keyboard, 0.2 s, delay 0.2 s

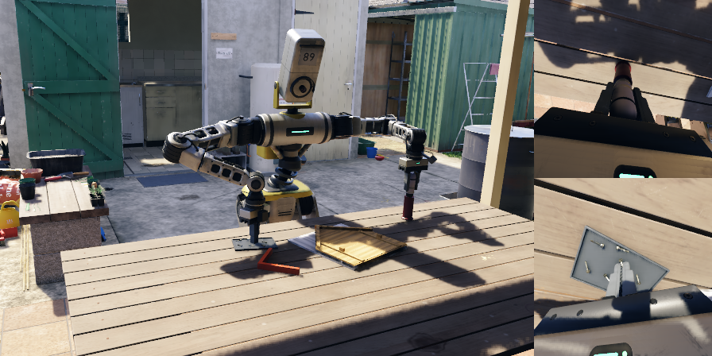R -27 651 1633, 0 100 0, 61 0 79, 2. L 596 530 1940, -1 100 2, -91 0 -41, 32. Base. Camera 666, 1 25 97, 100 -3 0

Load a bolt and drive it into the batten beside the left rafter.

R> r6 x2 L> r3 w1 x10
